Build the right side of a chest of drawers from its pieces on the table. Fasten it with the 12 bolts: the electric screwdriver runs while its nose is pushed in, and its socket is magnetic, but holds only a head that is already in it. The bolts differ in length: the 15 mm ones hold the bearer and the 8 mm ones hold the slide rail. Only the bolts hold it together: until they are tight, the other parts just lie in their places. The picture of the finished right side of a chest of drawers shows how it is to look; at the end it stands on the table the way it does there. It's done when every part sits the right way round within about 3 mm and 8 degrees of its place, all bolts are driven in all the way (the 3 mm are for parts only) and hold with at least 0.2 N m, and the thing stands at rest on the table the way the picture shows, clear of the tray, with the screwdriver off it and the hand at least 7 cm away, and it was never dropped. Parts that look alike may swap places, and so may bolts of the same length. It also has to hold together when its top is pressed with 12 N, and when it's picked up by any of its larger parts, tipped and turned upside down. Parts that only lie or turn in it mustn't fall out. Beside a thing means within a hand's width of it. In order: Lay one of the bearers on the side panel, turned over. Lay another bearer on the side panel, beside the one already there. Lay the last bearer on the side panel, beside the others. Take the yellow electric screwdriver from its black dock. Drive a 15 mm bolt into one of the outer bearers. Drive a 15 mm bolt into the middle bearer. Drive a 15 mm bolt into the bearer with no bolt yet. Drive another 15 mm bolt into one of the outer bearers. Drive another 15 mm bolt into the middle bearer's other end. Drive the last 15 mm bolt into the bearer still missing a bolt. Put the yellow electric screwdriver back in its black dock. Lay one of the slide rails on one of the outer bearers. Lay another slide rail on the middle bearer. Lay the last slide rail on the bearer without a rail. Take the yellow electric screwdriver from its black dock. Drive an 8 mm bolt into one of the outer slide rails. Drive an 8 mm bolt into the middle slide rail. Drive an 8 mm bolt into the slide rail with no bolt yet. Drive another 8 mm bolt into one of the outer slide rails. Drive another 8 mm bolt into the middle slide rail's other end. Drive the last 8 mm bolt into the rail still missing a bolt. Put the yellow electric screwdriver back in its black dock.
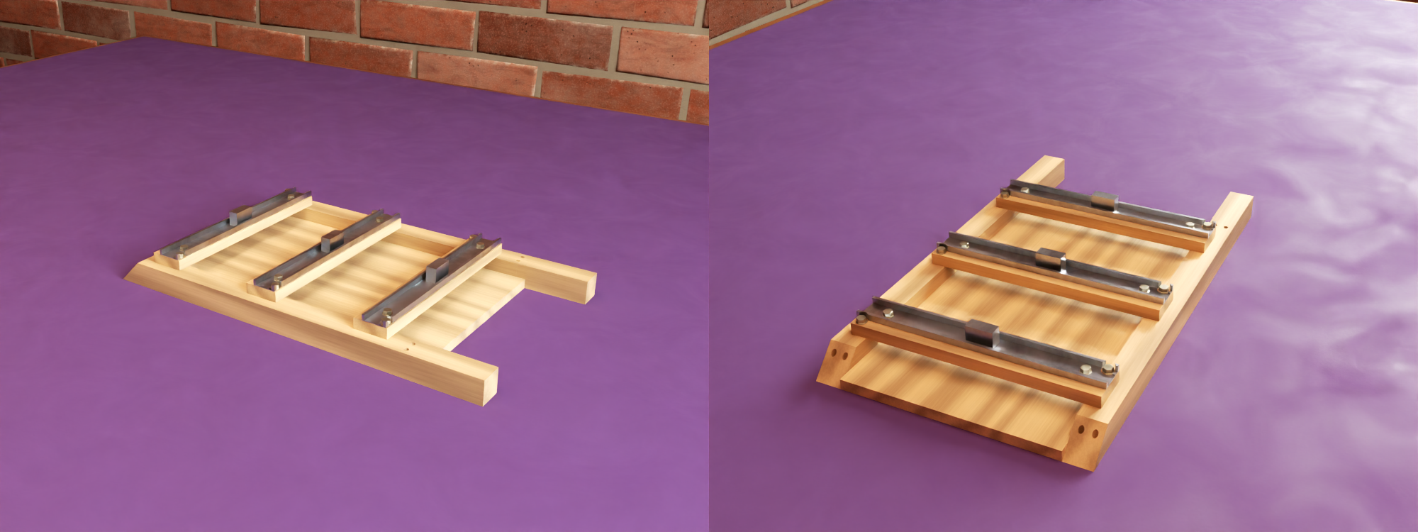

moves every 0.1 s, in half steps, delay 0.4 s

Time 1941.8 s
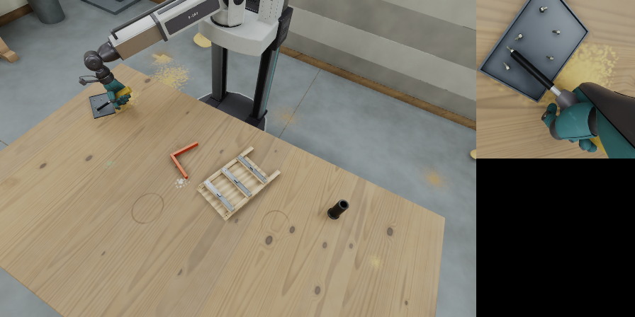C557 R385728461545558432499576565000t535564602i519531573m506528574r492526569l480528570e387671491

R494500496
R500498500
R500500500
Rm500501499
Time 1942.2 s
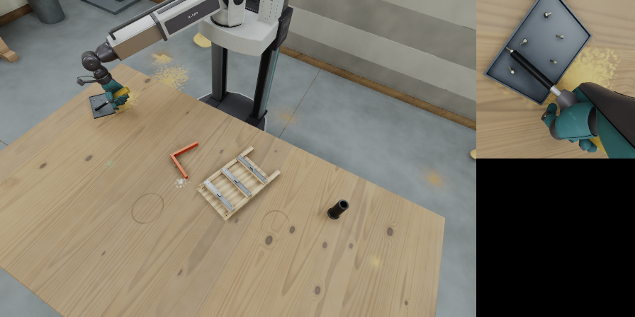C557 R383728460545558432499576565000t535564602i519531573m506528574r492526569l480528570e385671490

hold
hold
Ri501499492
hold
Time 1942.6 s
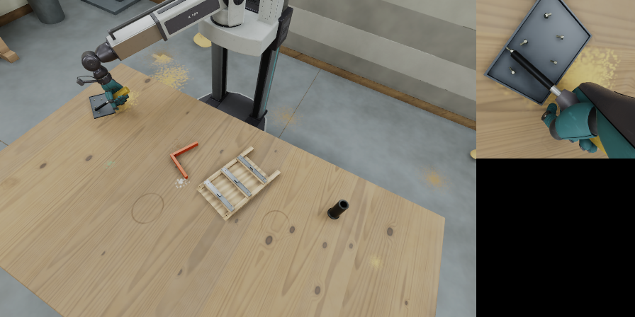C557 R383728460544558432499576565000t535564602i519531573m506529574r491526569l480528570e385671490

hold
hold
Rm500500498l503499477
hold
R498500498
R496500498
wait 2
R498498498m500499499
Rr500504486
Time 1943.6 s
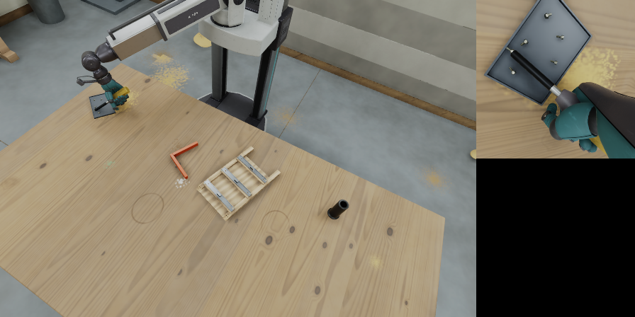C557 R383728460544558432499576565000t535564602i519531573m506529574r491526569l480528570e385671490

hold
R498498500l502498477
hold
R498496498
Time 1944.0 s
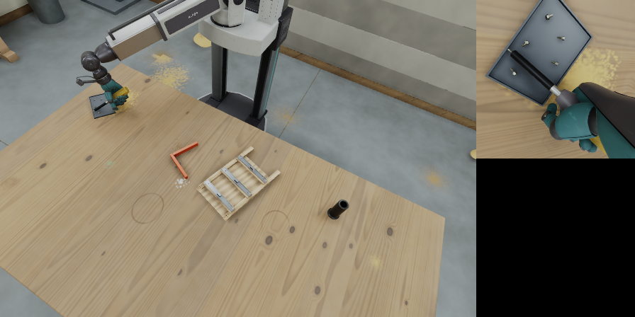C557 R383728460544558432499576565000t535564602i519531573m506529574r491526569l480528570e385671490

R498496498
Rm500500498
hold
hold
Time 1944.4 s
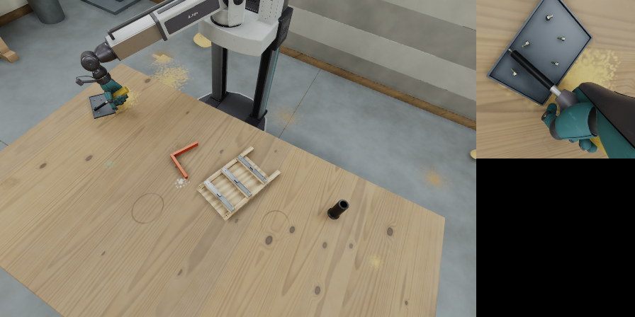C557 R382728460545558432499576565000t535564602i519531573m506528574r492526569l480528570e384670490

hold
Rm500501499l503499477
Ri500499492
hold
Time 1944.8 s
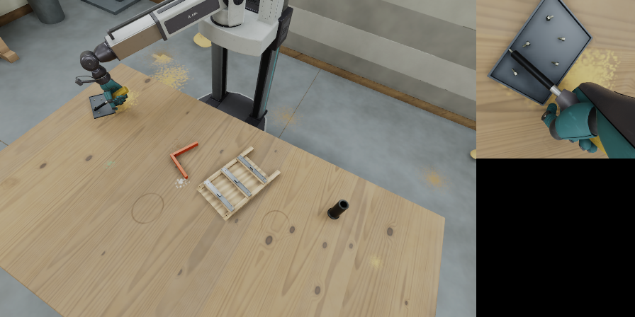C557 R382728460545558432499576565000t535564602i519531574m506529574r492526569l480528570e384670490

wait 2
R498494500
R504480500
R510464499m500500498
R512452499
R508448500
R504446498l502498477
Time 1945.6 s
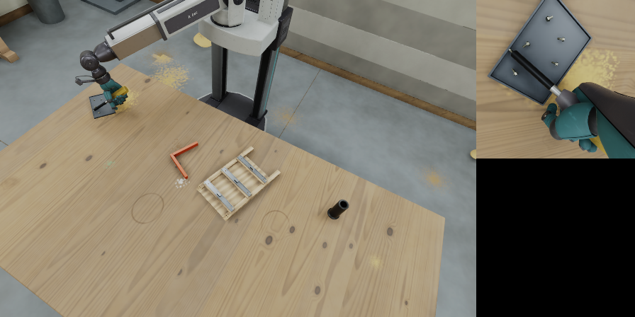C557 R383726460545558432500576565000t535564602i519531573m505529574r492526569l480528570e384669490

R500448496
R498468496m500499499
R498488498
Rr499503486
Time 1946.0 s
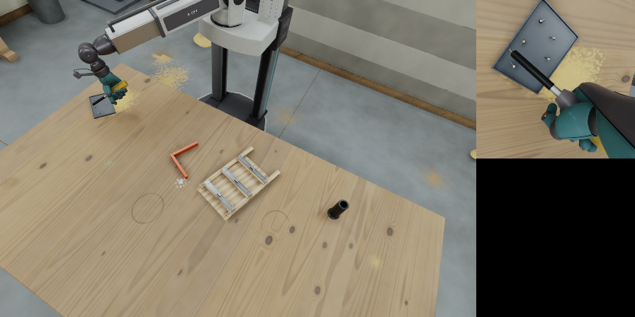C557 R384716460544558432499576565000t535564602i519531573m505529574r492526569l480528570e387660490

hold
hold
hold
Rm500500498
hold
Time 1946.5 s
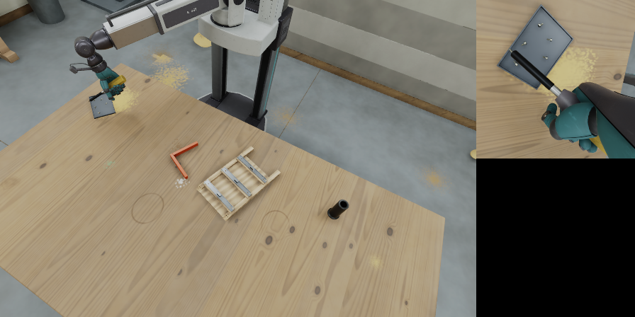C557 R384712460545558432499576565000t535564602i519531573m505528574r491526569l480528570e386657490

hold
Rl503499477
hold
Ri501499492
Rm500501499
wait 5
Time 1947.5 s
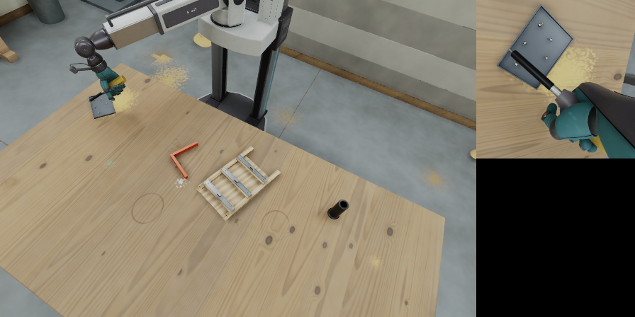C557 R384712460545558432499576565000t535564602i519531574m505529574r491526569l480528570e386657490

Rr500504487
Rm500500498
hold
Rl502498477
hold
hold
Rm500499499
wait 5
Ri500499492
Rl503499477
Rm500500498
hold
hold
